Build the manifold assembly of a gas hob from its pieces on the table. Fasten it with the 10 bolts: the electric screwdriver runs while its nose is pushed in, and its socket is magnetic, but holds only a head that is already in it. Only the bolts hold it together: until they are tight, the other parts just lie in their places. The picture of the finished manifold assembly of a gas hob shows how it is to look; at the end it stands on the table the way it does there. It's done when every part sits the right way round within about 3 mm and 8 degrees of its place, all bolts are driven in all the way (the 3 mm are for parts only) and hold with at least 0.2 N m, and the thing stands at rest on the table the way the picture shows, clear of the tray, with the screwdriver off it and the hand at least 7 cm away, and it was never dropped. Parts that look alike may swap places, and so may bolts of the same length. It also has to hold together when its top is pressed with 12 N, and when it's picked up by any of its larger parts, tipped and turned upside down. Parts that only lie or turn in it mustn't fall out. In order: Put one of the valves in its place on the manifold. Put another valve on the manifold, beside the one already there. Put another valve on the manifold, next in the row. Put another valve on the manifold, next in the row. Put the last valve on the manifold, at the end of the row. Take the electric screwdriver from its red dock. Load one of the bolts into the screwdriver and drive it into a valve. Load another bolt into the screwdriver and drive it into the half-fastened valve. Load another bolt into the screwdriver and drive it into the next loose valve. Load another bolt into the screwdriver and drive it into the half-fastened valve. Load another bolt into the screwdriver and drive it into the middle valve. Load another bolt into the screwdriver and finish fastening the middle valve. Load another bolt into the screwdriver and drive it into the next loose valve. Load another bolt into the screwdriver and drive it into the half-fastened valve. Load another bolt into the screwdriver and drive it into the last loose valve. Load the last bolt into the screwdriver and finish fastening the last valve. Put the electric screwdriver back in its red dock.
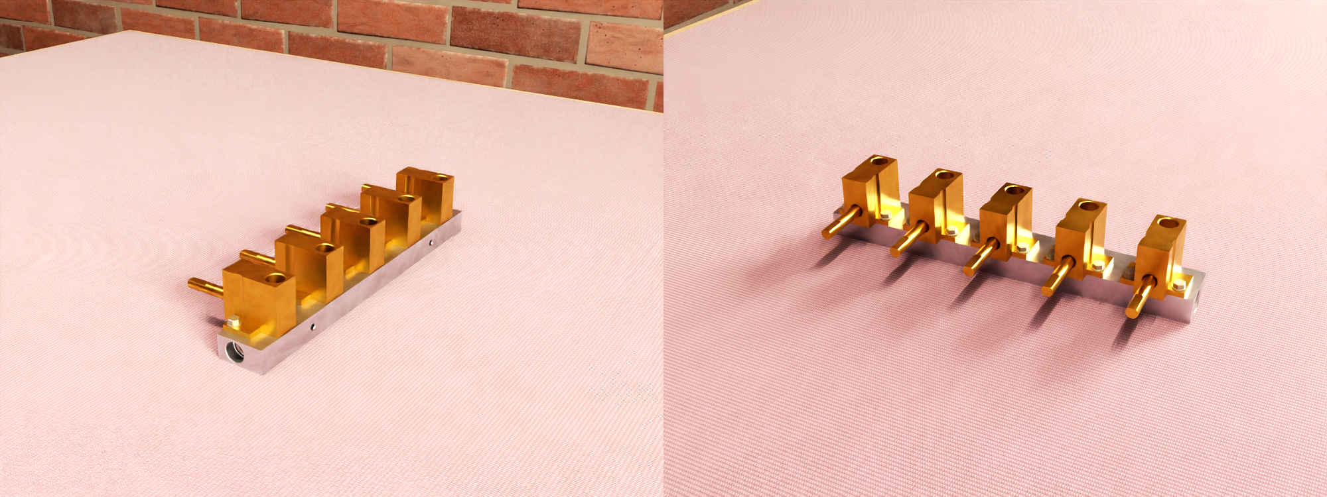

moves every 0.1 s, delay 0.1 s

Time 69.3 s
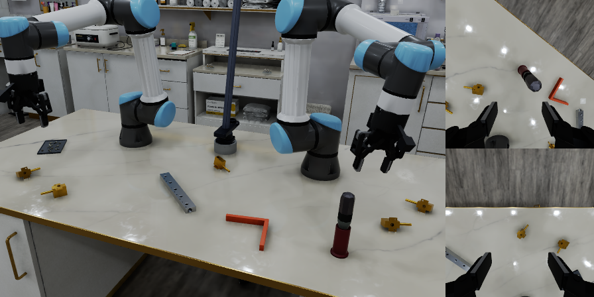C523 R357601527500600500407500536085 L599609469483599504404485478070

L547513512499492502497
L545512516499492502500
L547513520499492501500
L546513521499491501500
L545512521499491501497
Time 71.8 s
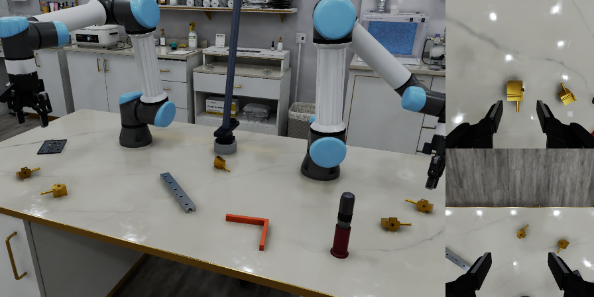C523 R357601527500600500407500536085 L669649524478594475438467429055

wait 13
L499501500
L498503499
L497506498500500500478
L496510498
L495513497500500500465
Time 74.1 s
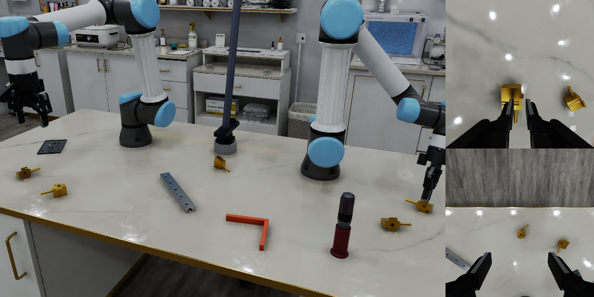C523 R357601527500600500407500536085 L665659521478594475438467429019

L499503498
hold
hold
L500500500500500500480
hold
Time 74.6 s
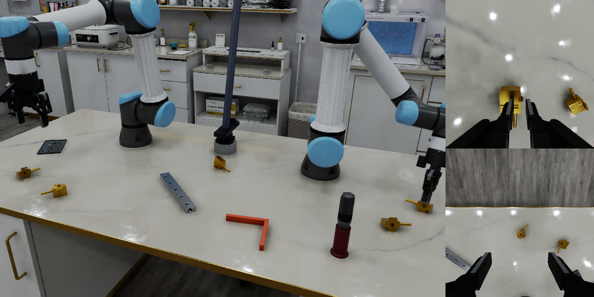C523 R357601527500600500407500536085 L665659521479595475438467429008

hold
hold
hold
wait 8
R503500499500499500500 L500496500
R507500498500498500500 L501489500
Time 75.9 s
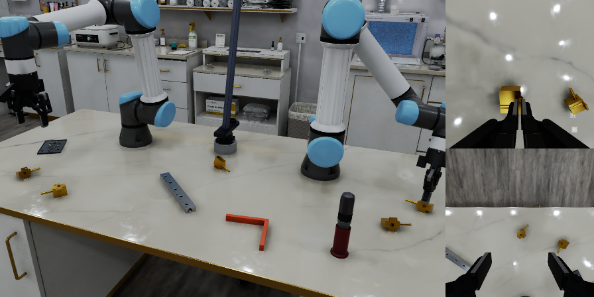C523 R358601526500600500406500535085 L665659521479595475438467428003

R515500497499497501500 L501479500
R522500495498495501500 L499470499500500501500
R529500493498493501500 L493467496500499502500
R535500492498492501497 L486468491500498504500
R537498493497492501500 L478477485501496506500
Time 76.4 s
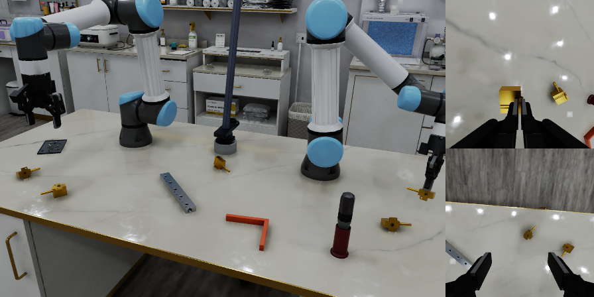C523 R371601523498600497403499525084 L662644519477594475440466427003

R536497494497492501497 L470487480502495509500
R537497495497491501500 L462493477502494511500
R537498496498491501500 L457496478502494511500
R537499498498492500500 L455498479504494511500
R536499500497492500500 L453498480505493512500
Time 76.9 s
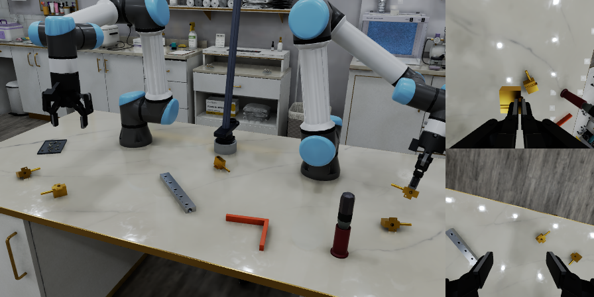C523 R391600521497600492400498510081 L641641508463590477455461419003

R536500502497491500500 L452497482505493512500
R536500502497491500496 L452496485506493512500
R535501502497492500500 L451495487507494512500
R535501503497492501500 L450494489508494512500
R536501505498491501500 L450495493510494511500
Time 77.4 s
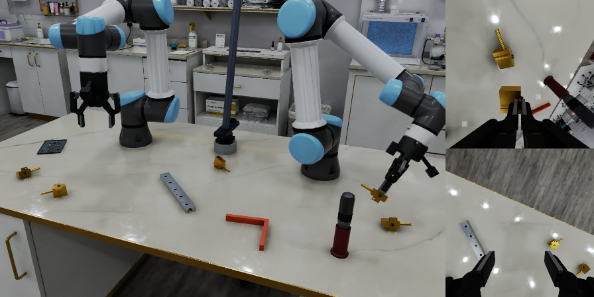C523 R411600522497599487400496494077 L615639500448583483474465410003

R537500507498491500500 L450496496510494511500
R538500507497492499500 L449495499511494511500
R538500507497492500497 L449493500512494510500
R538500509497491500500 L449492502513494510500
R536500511497491500500 L450493504514495509500
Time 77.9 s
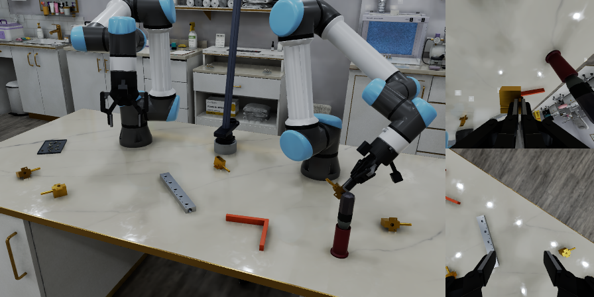C523 R432600526499598482403495477074 L587636499435576494489483402003

R536499512497492499500 L451492508515495509500
R535498512498492499500 L453491511516495508500
R536498513498491500500 L453490514516495507500
R536498513497491500497 L454492516517496506500
R534498515497491499500 L456492519517496506500
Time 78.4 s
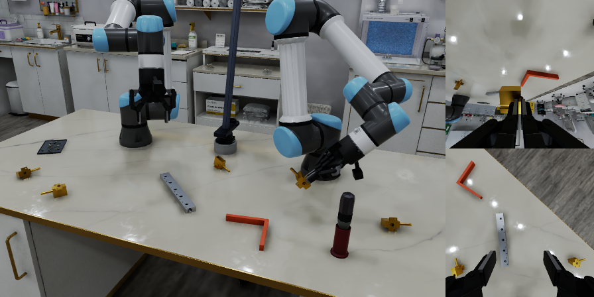C523 R452599533502597477408493462073 L561632506426567509499512401003

R533499517497491499497 L457492521518496505500
R533499518498492499500 L460493522518497504500
R533499518498492499500 L462494522518497503500
R531499519497491499500 L464493524518497502500
R529501520497491499500 L467491525518497502500
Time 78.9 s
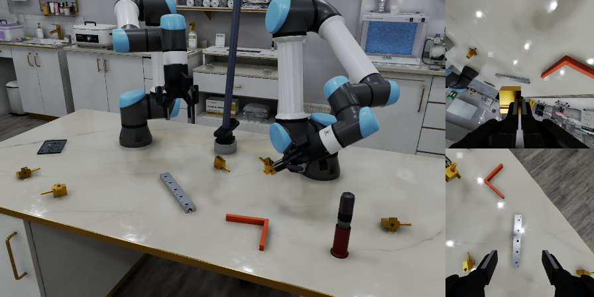C523 R470599543507596473415491448070 L539628518422557525503544410003

R529501521497491499500 L468492527519498501500
R530500522498491499496 L469493527519498500500
R530500523498492499500 L471493529518498499500
R529500524497492499495 L474494531518499498500
R528500524497491499505 L476494532519499497500
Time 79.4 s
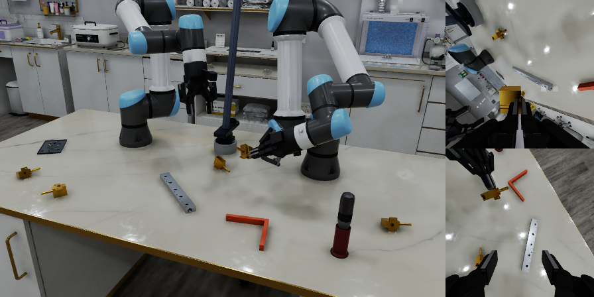C523 R486599555512594469424489436070 L523624534422547540508572431003

R527500524498491499500 L477493531519499497500
R524503521498492498500 L479493531518499496500
R521508517498493498500 L481493531517500496500
R517512511499495499500 L483494529516500496500
R513514505500497500500 L485496525514500496500
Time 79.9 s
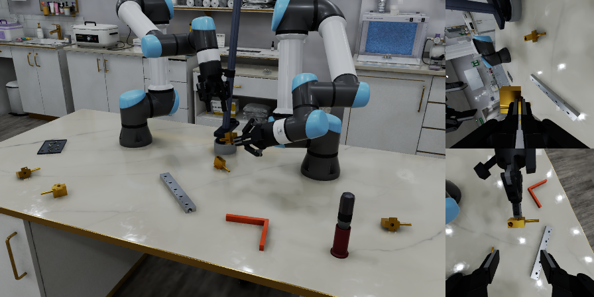C523 R499602565518593467434487426065 L512621550425539554515589457003

R507513500500498500503 L489497518511500497500
R502511498 L492497512507500498500
R500506499 L497498505504500499500
R500502499500500499496 L499499502
L500500500
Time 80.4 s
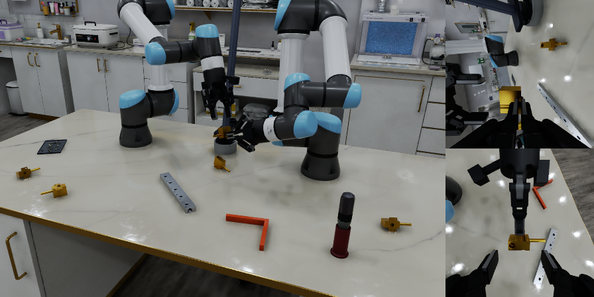C523 R500606565519593468435487425063 L508620556427535558519593468003

hold
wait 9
R500501500
R500503500
R501506498500500500494
R502509496
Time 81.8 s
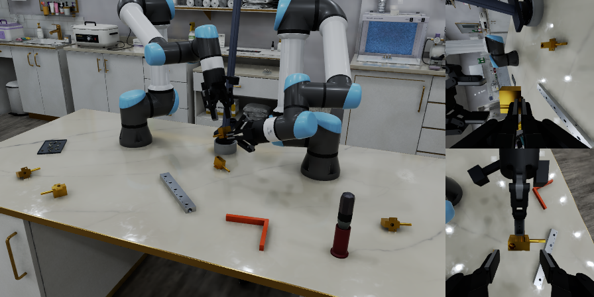C523 R500607565519593468435487425063 L508620556427535558519593468003

R503512496
R504513496500500500497
R503513497
R502510498
R502507498
